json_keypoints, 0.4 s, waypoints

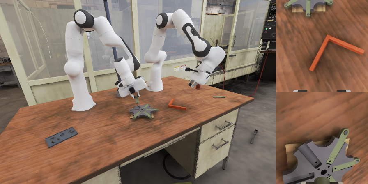R 346 -13 111, 19 30 -93, 44 82 35, 17. L 537 325 174, -28 -56 -78, -86 51 -5, 34. Camera 1143 -393 473, -84 42 -35, 47 88 -6
{"right": {"points": [323.6, -49.6, 223.5, 337.7, -28.5, 104.7, 354.0, 2.1, 117.9]}, "left": {"points": [570.9, 392.4, 267.2, 513.6, 338.6, 172.6, 560.1, 311.3, 175.4]}}

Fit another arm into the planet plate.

{"right": {"points": [281.2, -23.5, 179.0, 310.9, -21.0, 62.3, 311.7, -0.8, 64.7]}, "left": {"points": [570.1, 461.7, 265.8, 523.5, 434.8, 155.2, 567.7, 404.0, 157.2]}}
